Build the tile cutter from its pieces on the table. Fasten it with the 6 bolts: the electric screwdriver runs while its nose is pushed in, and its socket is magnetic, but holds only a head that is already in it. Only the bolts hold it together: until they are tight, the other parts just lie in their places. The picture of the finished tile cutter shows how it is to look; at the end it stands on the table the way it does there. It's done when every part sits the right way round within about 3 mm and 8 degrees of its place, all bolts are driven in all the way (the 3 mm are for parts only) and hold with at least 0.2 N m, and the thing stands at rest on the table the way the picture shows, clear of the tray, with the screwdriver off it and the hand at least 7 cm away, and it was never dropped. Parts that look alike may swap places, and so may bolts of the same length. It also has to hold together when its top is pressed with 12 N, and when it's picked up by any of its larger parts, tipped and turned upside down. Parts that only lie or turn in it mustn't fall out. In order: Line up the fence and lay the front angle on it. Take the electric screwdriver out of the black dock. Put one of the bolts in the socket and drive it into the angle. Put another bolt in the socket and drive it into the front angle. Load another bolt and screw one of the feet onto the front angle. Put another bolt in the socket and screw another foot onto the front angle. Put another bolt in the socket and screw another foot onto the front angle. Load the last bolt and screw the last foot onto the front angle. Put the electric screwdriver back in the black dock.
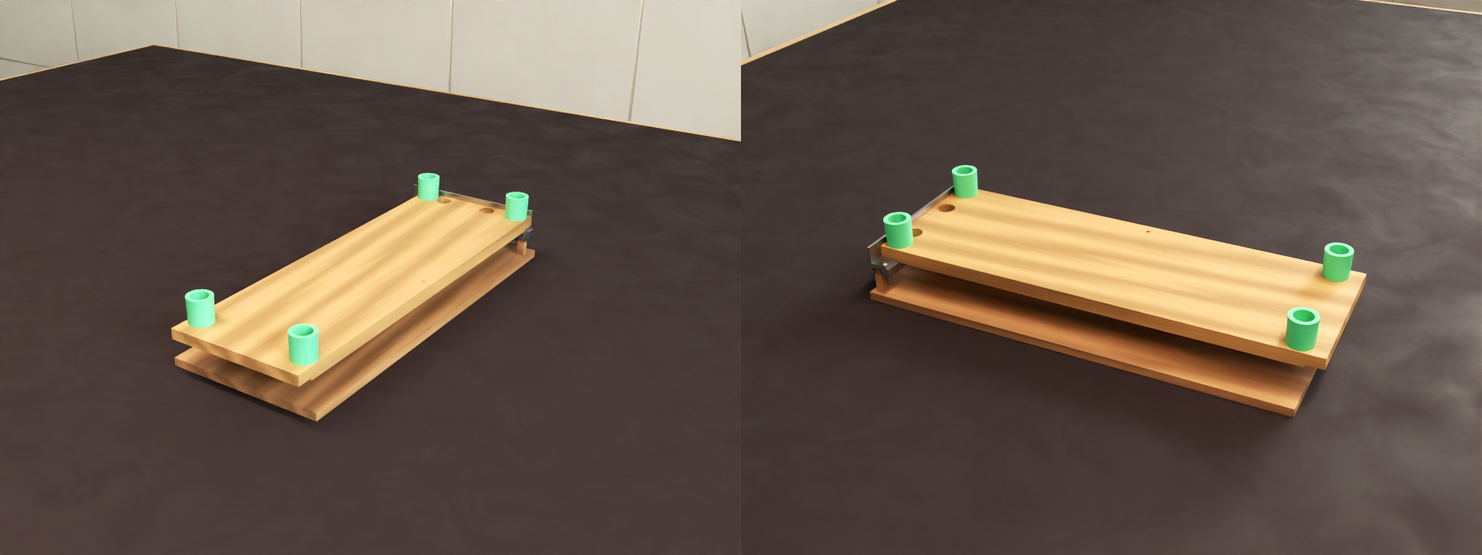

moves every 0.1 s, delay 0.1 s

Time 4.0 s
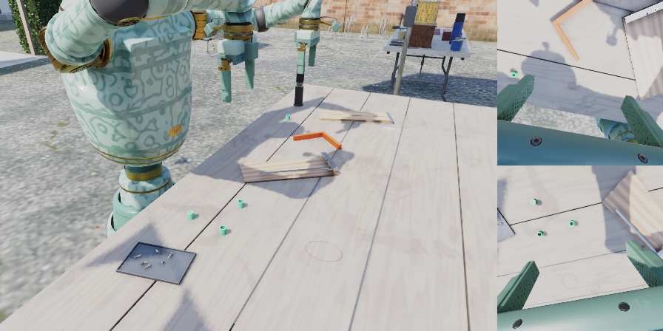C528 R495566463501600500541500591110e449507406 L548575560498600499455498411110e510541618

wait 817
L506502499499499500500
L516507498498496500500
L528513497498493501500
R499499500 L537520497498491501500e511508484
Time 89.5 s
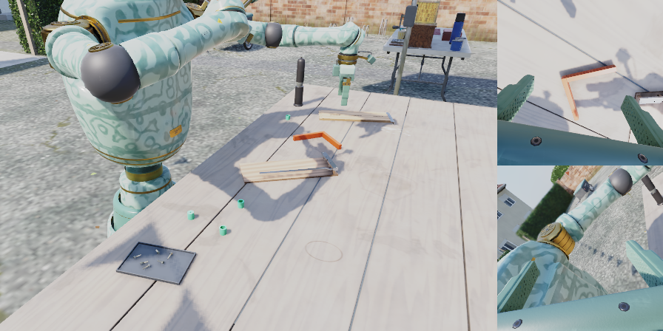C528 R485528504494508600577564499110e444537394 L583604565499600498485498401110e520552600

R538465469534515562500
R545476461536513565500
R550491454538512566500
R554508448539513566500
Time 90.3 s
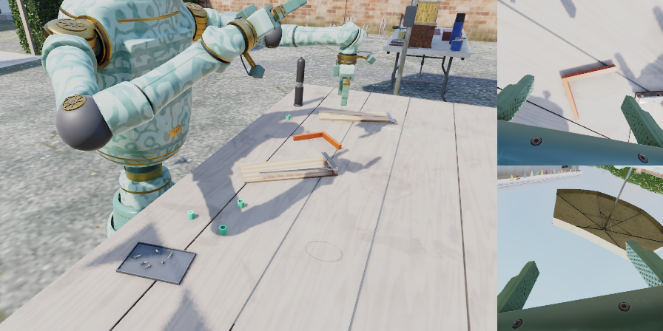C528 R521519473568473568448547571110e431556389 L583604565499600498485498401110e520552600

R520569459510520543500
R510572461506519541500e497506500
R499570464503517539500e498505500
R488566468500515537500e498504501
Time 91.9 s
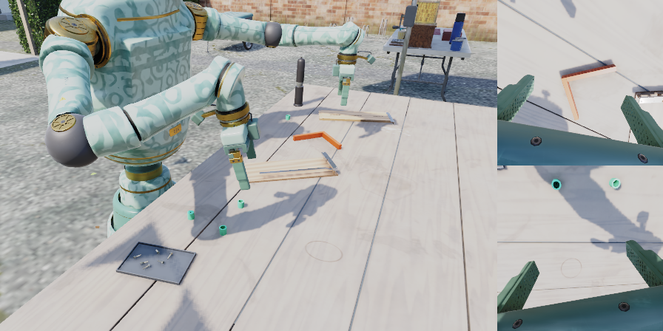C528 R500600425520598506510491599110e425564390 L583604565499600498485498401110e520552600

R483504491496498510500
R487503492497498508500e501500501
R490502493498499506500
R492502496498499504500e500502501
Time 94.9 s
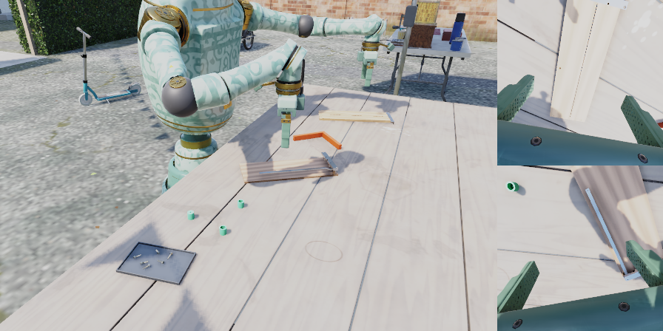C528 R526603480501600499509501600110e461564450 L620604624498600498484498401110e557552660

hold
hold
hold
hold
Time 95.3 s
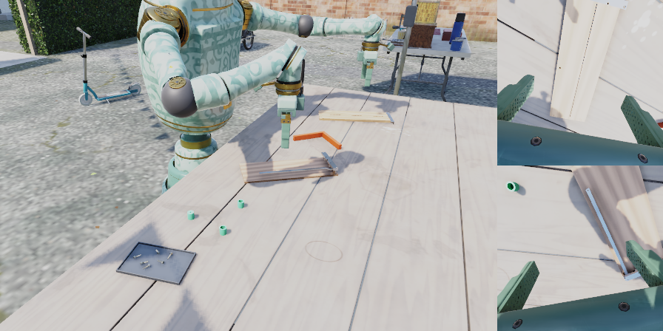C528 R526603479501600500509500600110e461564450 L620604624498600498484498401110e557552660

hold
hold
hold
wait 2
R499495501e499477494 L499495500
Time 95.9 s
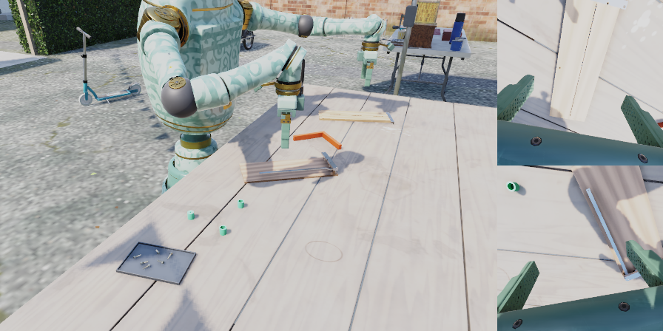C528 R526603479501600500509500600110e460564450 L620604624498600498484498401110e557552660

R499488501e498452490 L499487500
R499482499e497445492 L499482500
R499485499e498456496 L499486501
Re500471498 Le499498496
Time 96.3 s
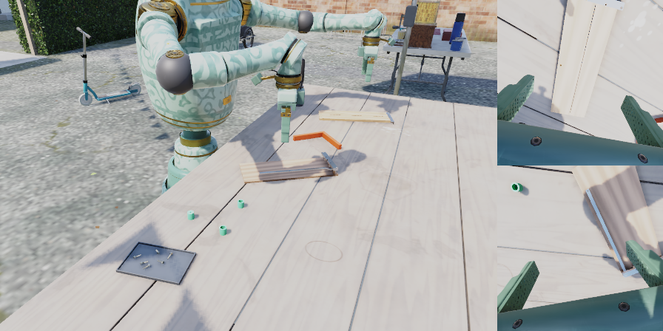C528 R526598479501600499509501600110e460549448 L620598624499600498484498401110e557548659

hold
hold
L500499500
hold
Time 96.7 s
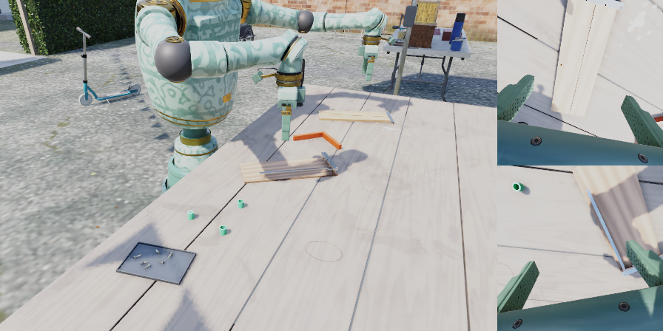C528 R526597479501600500509500600110e460542447 L620598624498600498484498401110e557547658

hold
R500500500
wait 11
L499500500
L499506500
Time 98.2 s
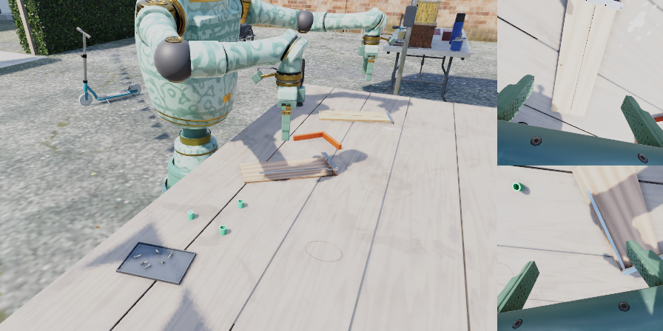C528 R526597479501600500509500600110e460542447 L620598624499600498484498401110e557547658

L498513501
L497525501
L496535501
L495538500
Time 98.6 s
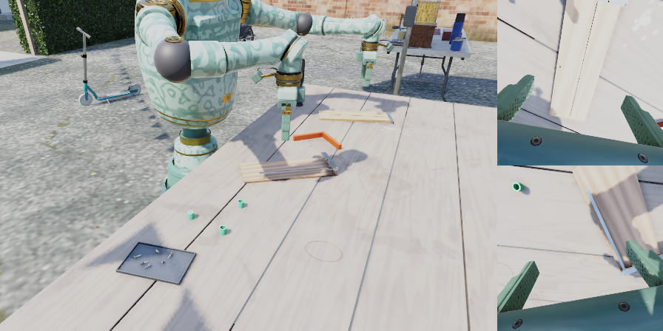C528 R526597479501600500509500600110e460542447 L619606624498600498484498401110e556550658

L495538500500499500500
L497529500
L498518500
L498508500500500499500
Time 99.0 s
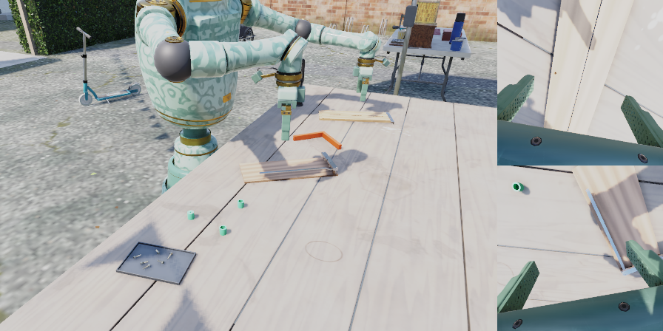C528 R526597479501600500509500600110e460542447 L618621624498600498485498401110e554556657

hold
hold
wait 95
L500501501
L498504501
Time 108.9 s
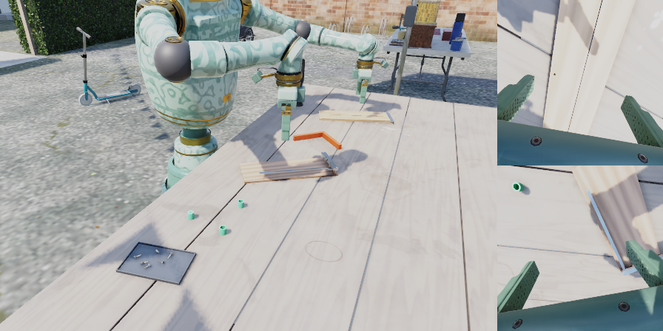C528 R526597479501600500509500600110e460542447 L618622624499600498485498401110e554557657

L496509500
L494515501
L492520501
L491523501
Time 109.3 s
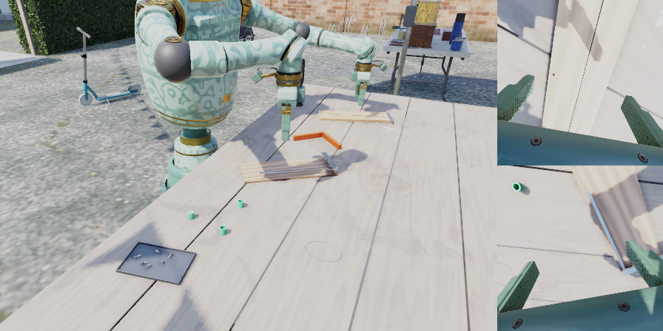C528 R526597479501600500509500600110e460542447 L616626624499600498485498401110e553559658

L492523501
L494520501
L495517501
L497513500
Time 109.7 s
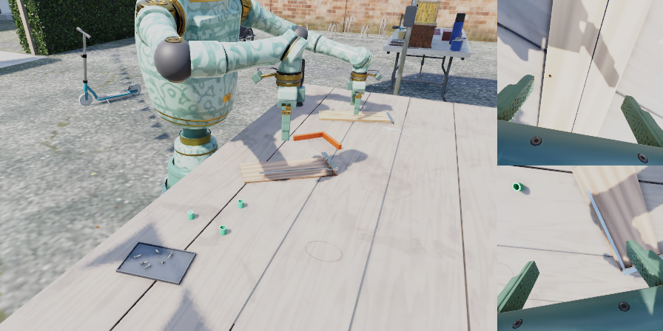C528 R526597479501600500509500600110e460542447 L613635624499600498485498401110e551563658

L499512500
L500510500
L500509501
L499506501
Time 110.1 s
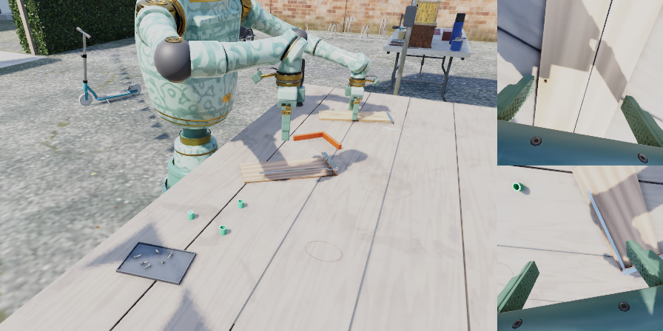C528 R526597479501600500509500600110e460542447 L613641624499600498485498401110e551565656

L499504500
hold
L500500500
hold
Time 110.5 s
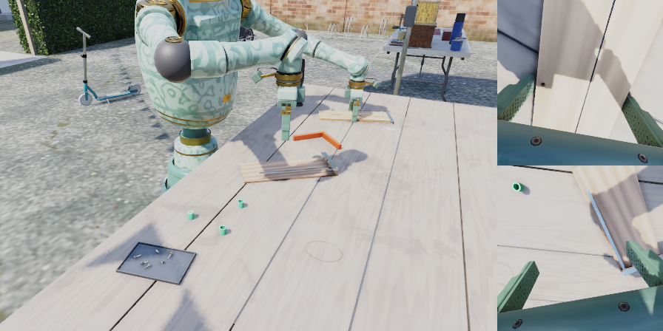C528 R526597479501600500509500600110e460542447 L612643624499600498485498401110e550566656

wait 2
L500499500500500500460
L500499500500500500460
L499500500500500500460
L499500500500500500490
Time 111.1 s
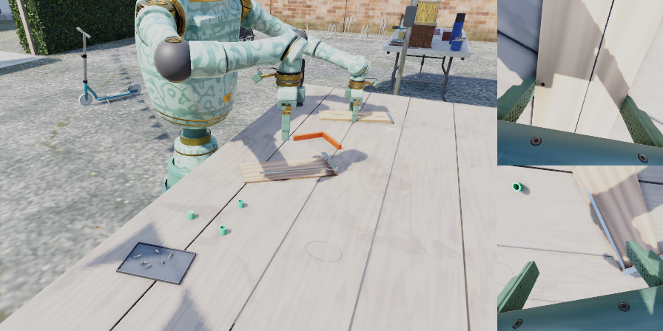C528 R526597479501600500509500600110e460542447 L613643624499600498485498401103e550566655

L499500500500500500490
L499500500500500500490
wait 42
L499499500
R501499502502503499500 L499495500
R503499505505507498500 L500490500
R505498509509512496500 L501482500
R507498512513516495500 L500476499
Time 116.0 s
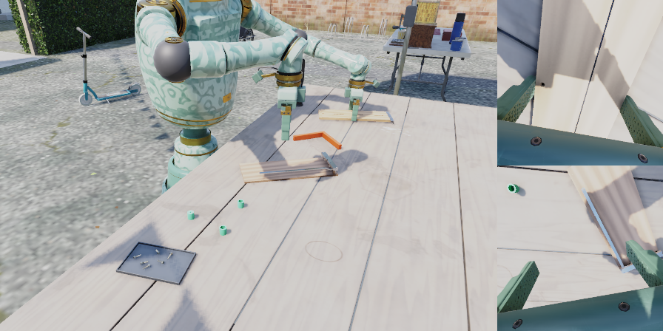C528 R527597480502600503513497599110e460542447 L612641624498600499485498401103e550566656

R509498513516519495500 L496472495498498501500
R510497514517520496500 L492472488495495503500
R510497515518520497500 L486475477490491505500
R509497515519520498500 L480477465486488508500
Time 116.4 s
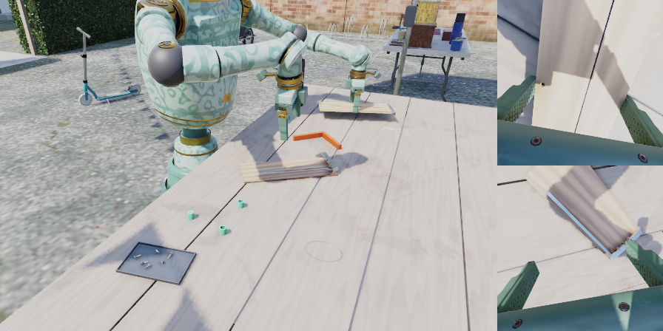C528 R531596485512597522538475589110e456545446 L611631622497600495488495401103e551562660

R509496514519519499500 L475477459484486511500
R509496514519518501500 L473478456484485512500
R509496514520518502500 L473478454483485513500
R509496514521517502500 L473477453483485515500
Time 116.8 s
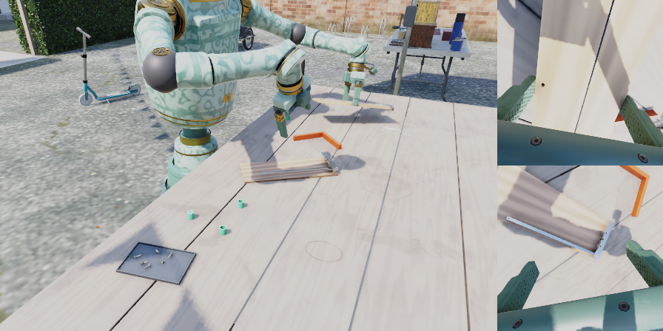C528 R535595491522588543560453565110e453548446 L602622606487595473510474404103e550560663

R509495514521517503500 L472476453484485516500
R509495514521516504500 L472476454485486516500
R509495514522515505500 L473475454485487517500
R509495514522514506500 L473475455485488518500
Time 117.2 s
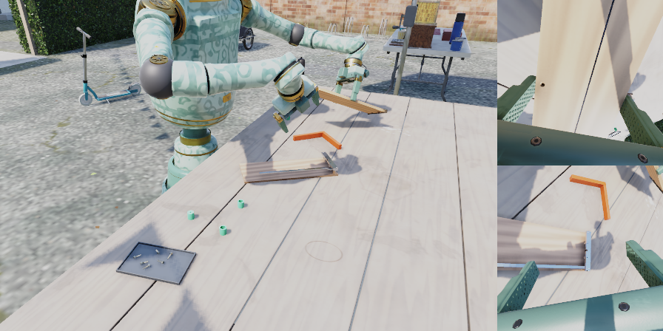C528 R539594497531573561575442531110e451552446 L590612586475582448538459417103e549562663

R509495514522512507500 L473476455486489519500
R508495513523511507500 L474476455486489520500
R508495513523511508500 L474475455486490521500
R508494513523510508500 L474474456487491521500
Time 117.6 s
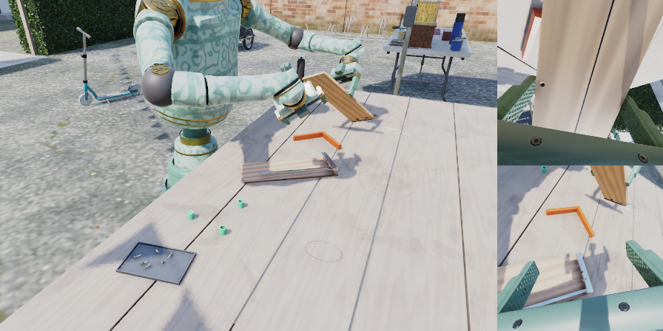C528 R543592503537553576584446497110e450557448 L579602567466561429562458434103e549565660

R508494513523508509500 L474473456487492522500
R508494513524507509500e503523511 L474474457488493522500
R509494512524506510500e503529515 L475475457488494522500
R508494512524505510500e503532519 L475474458488495523500
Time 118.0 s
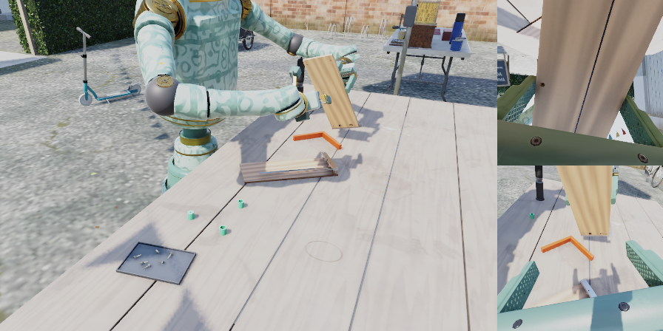C528 R546590509542531585588464470110e451565452 L569591548460535416581471449103e548571654

R507494511524503510500e504531521 L476474460488496523500
R506495510522502509500e504529522 L478476464489497521500
R505496508516501507500e504523519 L484483473492498516500
R504497506511501505500 L489487482495499510500e492513483
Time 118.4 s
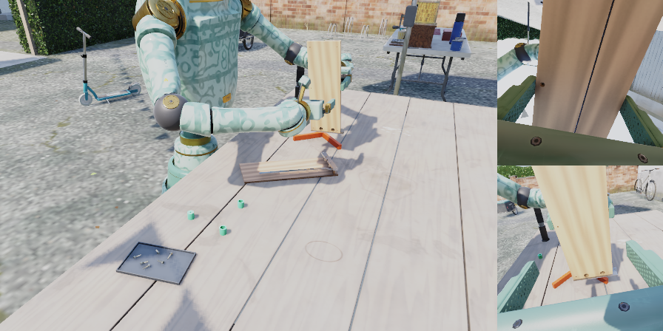C528 R549588513544507590590490457110e453578460 L559581532458507410590491457103e546579644

Re501508508 L495493491497500505500
hold
R499499500500500500500
hold
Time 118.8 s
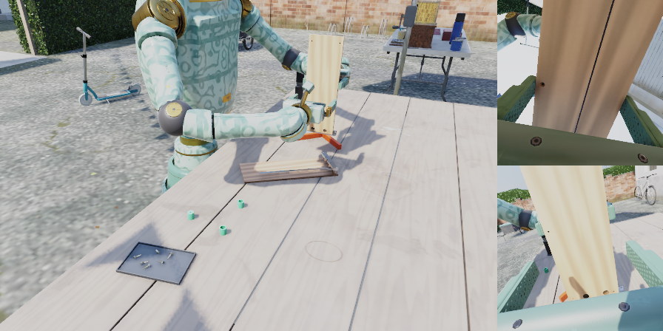C528 R550587515544500590590499456110e454582464 L556578527458499409591498458103e544583639

L499499501
hold
hold
hold
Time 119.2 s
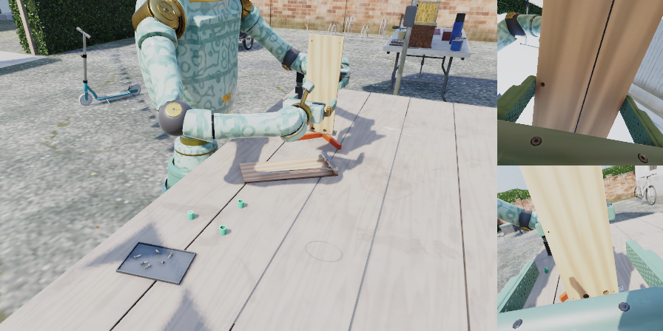C528 R550587515544500590590499456110e453582464 L556578527458499409591498458103e543583639

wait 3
R500500501
R501500504
R502499507e503505506
R505499513
R508499518e509511514
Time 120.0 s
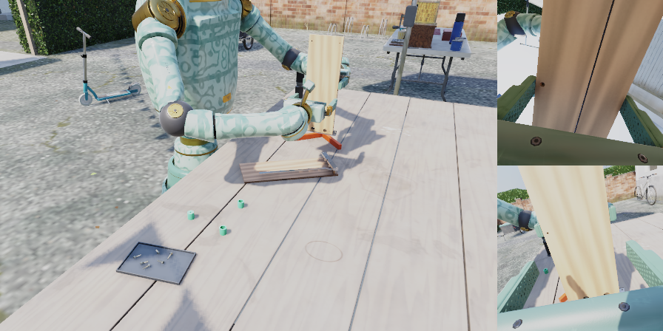C528 R551587517544500590590499456110e454583465 L556578527458499409591498458103e543583639

R509499520500499500500e511513517
R509500519
R508499517
R506499515
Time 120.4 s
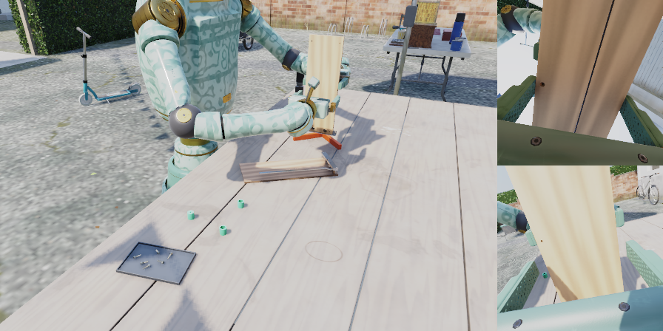C528 R555587525543500590590499457110e458587471 L556578527458499409591498458103e544583639

R505499513
R505500511
R504500509
R502499505
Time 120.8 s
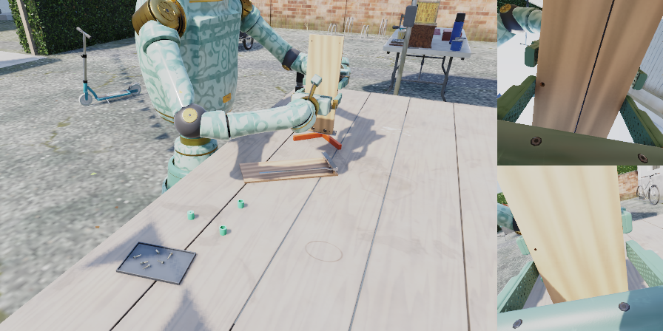C528 R557587530543500590590499457110e461588473 L556578527458499409591498458103e544583639

R500499503
hold
hold
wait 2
R500500500500500500460
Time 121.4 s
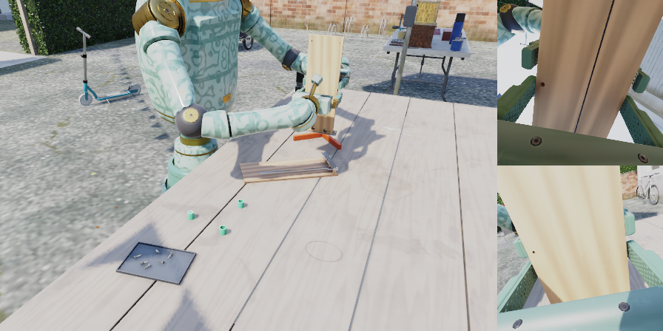C528 R558587531543500590590499457110e462588474 L556578527458499409591498458103e544583639

R500500500500500500460
R500499500500500500490
R499499500500500500490 L499499500
R499499500500500500490
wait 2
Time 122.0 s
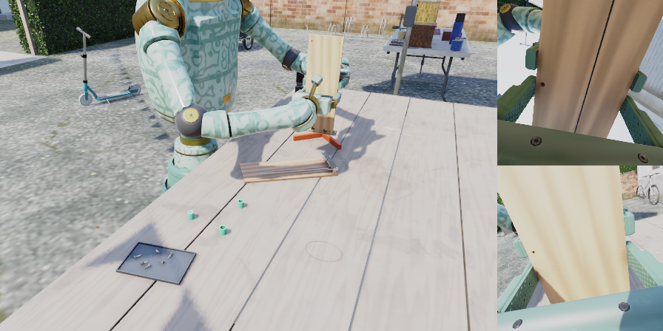C528 R558587531543500590590499457103e462588474 L556578527458499409591498458103e544583639

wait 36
L499500500500500500514
hold
L500499501
L502499505
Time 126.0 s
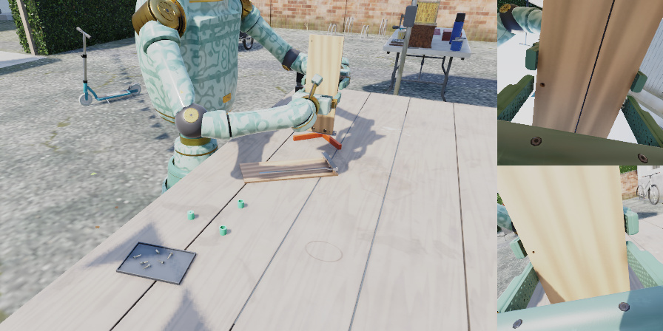C528 R558587531543500590590499457103e462588474 L556578527458499409591498458110e543583639

L504499510
L507500518
L511500526e495502513
R499500500499500499500 L515500531
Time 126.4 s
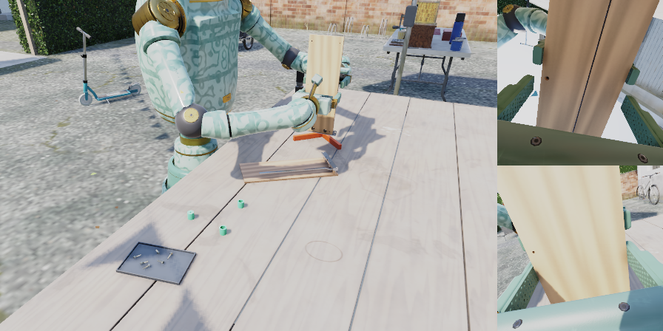C528 R558587531543500590590499457103e462588474 L559578532458499409591498458110e543582643

R498500498497500498500 L515500533500500498497e495501516
R495502493492500495500 L512502527499501490500
R492505487487500491500 L508507518498501481494
R488508481481498487500 L504510508497503469500
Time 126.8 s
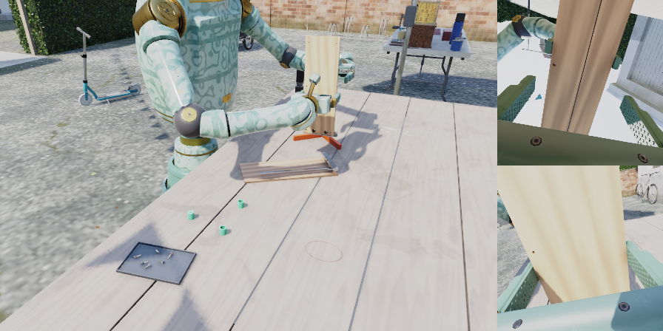C528 R557588530543504590590493457103e461587473 L564578544458501409590493458107e541583649

R485509477476496485500 L500513500496505461494
R485509475474495484500 L498515496496507456500
R485510475475494484500 L497516495496509455494
R484510475475492485500 L498515495497512456500
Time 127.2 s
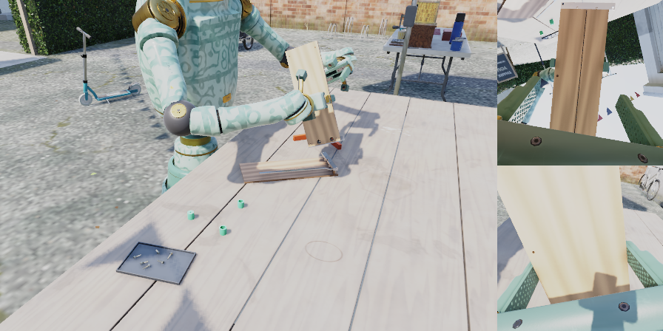C528 R551592519542527587586457472103e456583466 L565585544458522412565440454089e542582649

R484510474475490485500 L498515495497514456494
R484510474475489486500 L498516496498517457500e502501487
R484510475476488487500 L498516496498520458494
R484510474476486487500 L498515496499522459500
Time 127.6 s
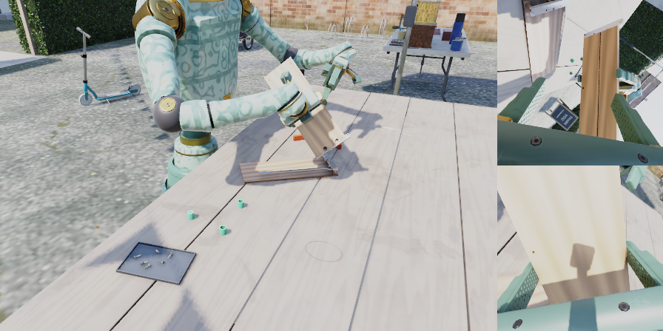C528 R545597507539549578575434504103e452578460 L564592543460545420504414449077e543583644

R484510474476485488500 L498515497499524461494
R484509474477484489500 L498515497500526463500
R483508474477483490500 L499515497501528464494
R483508474478481491500e495493494 L499514497501530465500
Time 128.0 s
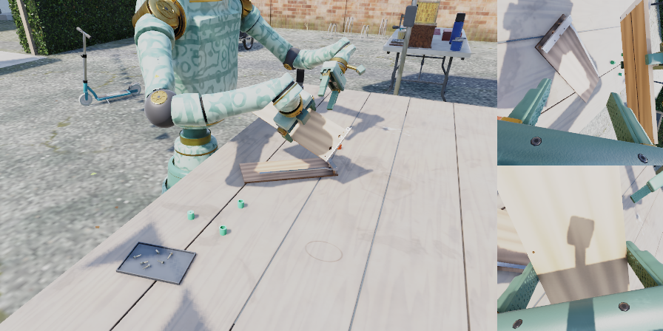C528 R539601496533568565557431544103e449573455 L563599541465566433440430461065e545582638

R483509473478480492500 L499514498502532466494
R484509474479480493500 L498514498503533469500e503498481
R484508473479479494500 L498514498504535471494
R483508473480478496500 L498514497505537473500
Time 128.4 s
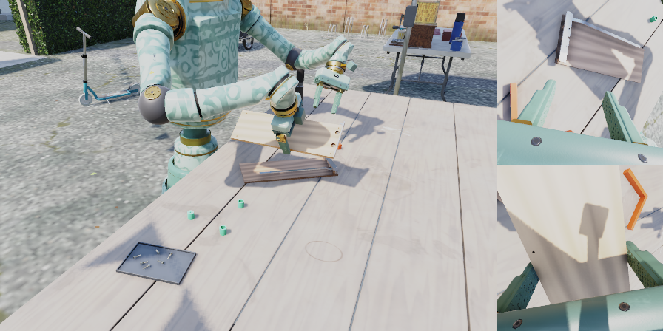C528 R532605485525584549530445578103e446570453 L562606540474583450405469499053e546581631

R483508472480477497500 L499514497506539474494
R484508472481476498500 L499513498507539477500
R484508473481475499500 L499513498508540479494e501496478
R483507473482475501500 L499513498509541481500
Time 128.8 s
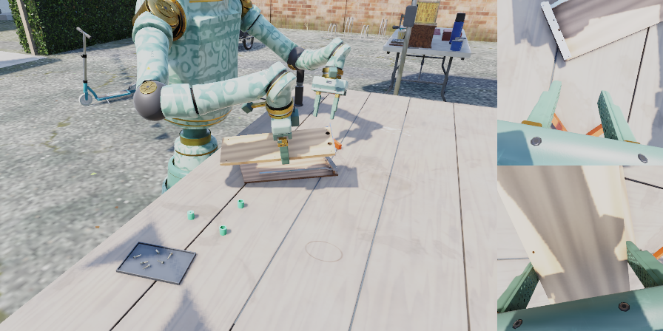C528 R526608475516593532500467594103e444566451 L562611540482593469411498546047e548579623

R483506473483475502500 L499512499510542483495
R483506473484476503500 L499512499511541486500
R485505476485478504500 L499511499511538489500
R488503481489482503500 L499508499509530492500
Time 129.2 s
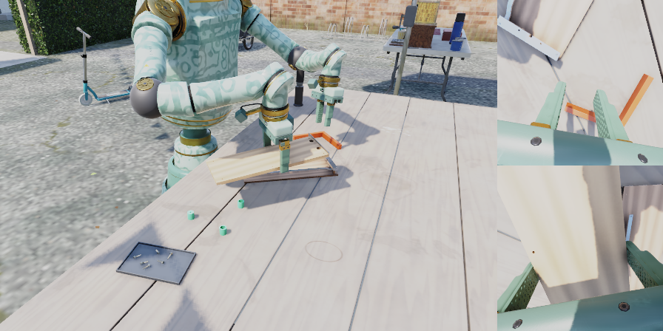C528 R518612462505599509461494592103e443564450 L563618539495600493462505592036e548576614

R492502487493488503500 L500504499506520495500e496499487
R496501494496494502500 L500502500503510498500
L499501500501503500503
L499500501500500500500
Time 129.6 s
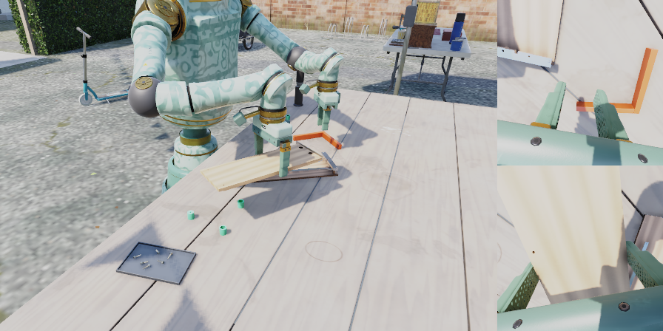C528 R515613457501600500447500585103e442564449 L563620538500600501487499599036e547575608

R499499501 L499499501500500500496
hold
L500499500
hold
